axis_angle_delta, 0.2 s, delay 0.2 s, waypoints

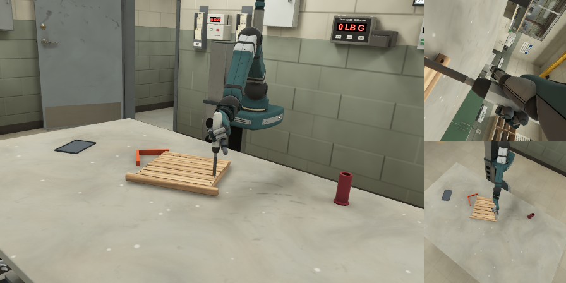R 296 -705 163, -28 -90 -34, 94 -33 11, 0, tips 65 96 79, 21 32 68, 4 34 60. Base. Camera 977 -1580 501, -57 77 -29, 79 60 6

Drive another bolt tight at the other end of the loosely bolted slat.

position: 0.0 0.0 -0.2; rotation: 0.58 0.43 -0.70 0.4; thumb: -0.1 0.0 0.1; index: 0.0 0.2 -0.4; middle: 0.1 0.5 -0.6
base: 0.0 0.0 0.0
